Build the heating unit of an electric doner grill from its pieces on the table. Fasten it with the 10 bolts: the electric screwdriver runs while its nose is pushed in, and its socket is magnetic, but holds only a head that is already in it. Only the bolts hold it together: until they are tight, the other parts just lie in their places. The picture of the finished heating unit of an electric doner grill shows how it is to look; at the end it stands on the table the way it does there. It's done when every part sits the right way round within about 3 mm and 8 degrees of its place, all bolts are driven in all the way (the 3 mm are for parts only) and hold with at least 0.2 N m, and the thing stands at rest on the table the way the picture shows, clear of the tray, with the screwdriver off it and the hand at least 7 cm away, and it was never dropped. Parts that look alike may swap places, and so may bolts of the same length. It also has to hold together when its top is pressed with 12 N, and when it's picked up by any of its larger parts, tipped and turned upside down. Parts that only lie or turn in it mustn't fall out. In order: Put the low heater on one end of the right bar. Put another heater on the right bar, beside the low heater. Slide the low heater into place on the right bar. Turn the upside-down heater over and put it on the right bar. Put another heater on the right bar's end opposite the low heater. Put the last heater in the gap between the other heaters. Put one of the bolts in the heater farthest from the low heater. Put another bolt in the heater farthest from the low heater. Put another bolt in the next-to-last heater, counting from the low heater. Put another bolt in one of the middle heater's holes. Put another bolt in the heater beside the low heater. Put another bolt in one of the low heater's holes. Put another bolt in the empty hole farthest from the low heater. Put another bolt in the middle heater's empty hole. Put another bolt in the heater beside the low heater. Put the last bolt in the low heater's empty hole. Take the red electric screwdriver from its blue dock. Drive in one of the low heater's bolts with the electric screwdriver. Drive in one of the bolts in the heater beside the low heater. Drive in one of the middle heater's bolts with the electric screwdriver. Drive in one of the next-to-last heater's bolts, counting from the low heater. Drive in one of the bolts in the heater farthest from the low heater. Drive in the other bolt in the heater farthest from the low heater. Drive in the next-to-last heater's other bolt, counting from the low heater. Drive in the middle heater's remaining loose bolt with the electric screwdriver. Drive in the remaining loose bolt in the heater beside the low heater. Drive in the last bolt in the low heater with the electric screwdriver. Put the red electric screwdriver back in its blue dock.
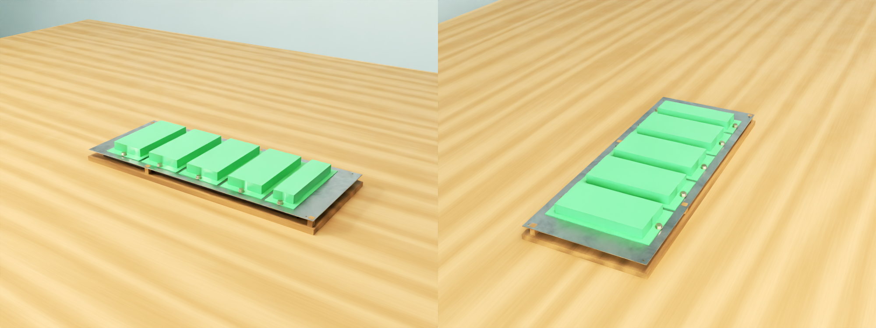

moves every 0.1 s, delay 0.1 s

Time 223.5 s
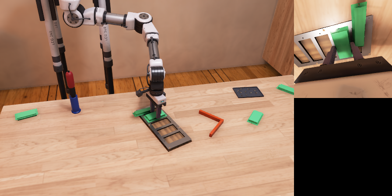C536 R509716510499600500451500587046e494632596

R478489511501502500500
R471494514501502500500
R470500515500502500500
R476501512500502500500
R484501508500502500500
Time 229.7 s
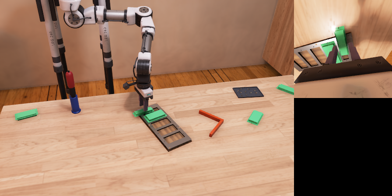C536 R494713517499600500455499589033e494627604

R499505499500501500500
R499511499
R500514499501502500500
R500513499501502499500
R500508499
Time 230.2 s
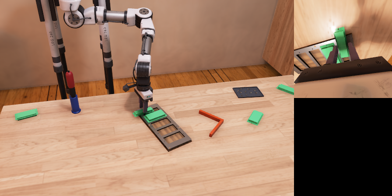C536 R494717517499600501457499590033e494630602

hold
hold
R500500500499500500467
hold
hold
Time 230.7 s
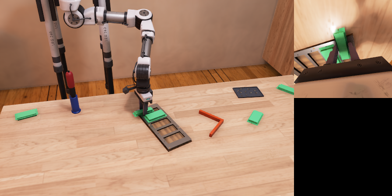C536 R494719517500600501457500590033e494631602

hold
hold
hold
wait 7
R501497500
R503491501
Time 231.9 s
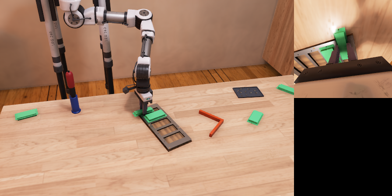C536 R494718517500600501457500590023e494631602

R510489504500498500500
R518494507500495500500
R521499508500495500500e500498505
R517501507500496500500
R511501504500497500500
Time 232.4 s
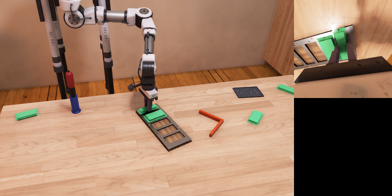C536 R501716520500600501452499588023e494629605

hold
hold
hold
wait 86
R501500501500500499500
R502502501497500496500
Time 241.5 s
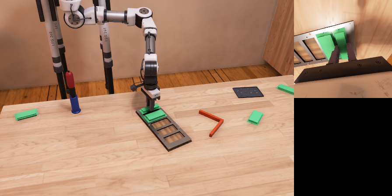C536 R503716520500600501451500587023e494629606

R502503501494500493500
R501504501492500492500
R501503500493500494500
R500503500496500497500
R499502500
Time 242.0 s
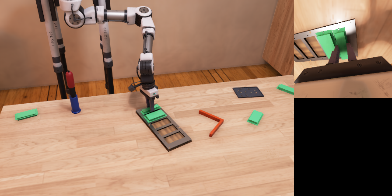C536 R503718520510599490452513586023e493630611

hold
R498500500
R497500500501500500500
R498499500501500501500
R499500500503500503500
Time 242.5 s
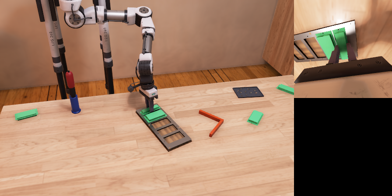C536 R502718520510599491451513586023e493630611

R499500500504500504500
R499501500505501505500
R499501500505501505500
R499501500505500505500
R500502499504500504500
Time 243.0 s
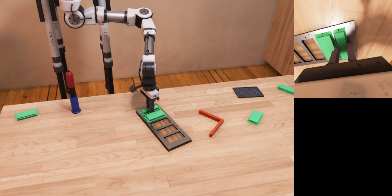C536 R503718520503600499451502587023e494631606

hold
R501501499
R500501500
R500502500
hold
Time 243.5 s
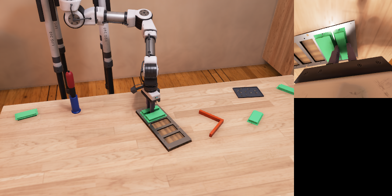C536 R503719520501600501451500587023e494632605

hold
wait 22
R500500500501500500514
R500500500501500500505
R500500500500500500500
hold
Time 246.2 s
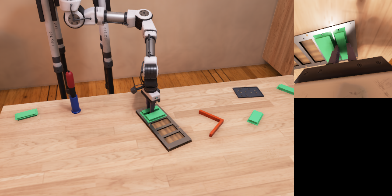C536 R503719520500600501451499587031e494632605

hold
hold
hold
hold
R500499500
R500496500
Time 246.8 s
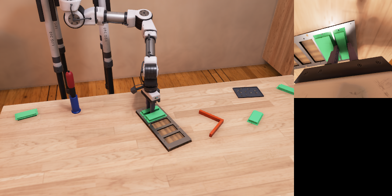C536 R503719520500600501451499587028e494632605

R500492500e500492500
R500490500
R500492500
R499497500
R500498500
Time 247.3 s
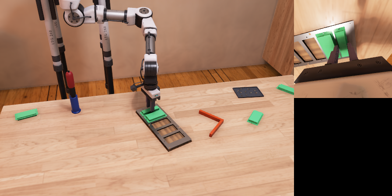C536 R503716520501600501451499587028e494629605

hold
hold
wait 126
R500494500
R500485499500500500540
R493477495501500499540
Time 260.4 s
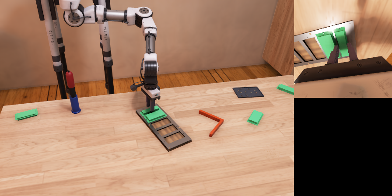C536 R503714520500600501451499587028e494628605

R482474490502500497540
R468479482503500495540e501483479
R458489475503501494540
R453498472504501493527e498492458
R452502474504501493500
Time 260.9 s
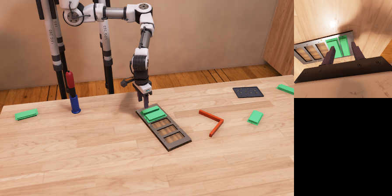C536 R489705512508600505452500588065e494621593

R453500474504500493500
R454498473504500493500e489496449
R453499472504501493500
R453500473504501493500
R453500473504501493500e478501446
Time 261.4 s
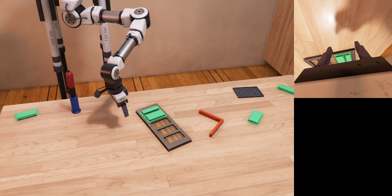C536 R465705498520597512452499588071e488621568

R453501473504500493500
R452500473504500493500
R451500475504501493500e465504448
R449500478504501493500
R446502483504501492500
